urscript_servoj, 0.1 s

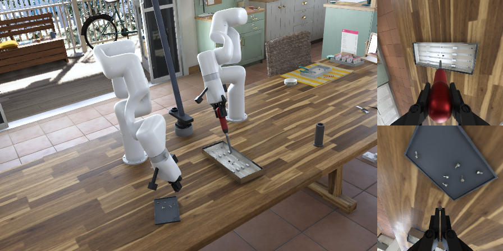R joints -10 2 4 145 36 30 35, 473 -336 77, 16 29 -95, -93 -27 -24, 2. L joints 31 -25 26 145 -11 43 -31, 320 18 232, 40 -4 -91, -91 6 -40, 35. Camera 1476 -857 920, -76 46 -46, 55 83 -8
servoj([-0.1708, 0.0364, 0.0700, 2.5296, 0.6352, 0.5274, 0.6171]) # right
rq_move(250) # right
servoj([0.5363, -0.4385, 0.4478, 2.5257, -0.1913, 0.7519, -0.5410]) # left
rq_move(156) # left

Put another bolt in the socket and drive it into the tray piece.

servoj([-0.1669, -0.0129, 0.0834, 2.5713, 0.7300, 0.5487, 0.2931]) # right
rq_move(255) # right
servoj([0.5365, -0.4411, 0.4484, 2.5256, -0.1914, 0.7524, -0.5398]) # left
rq_move(255) # left
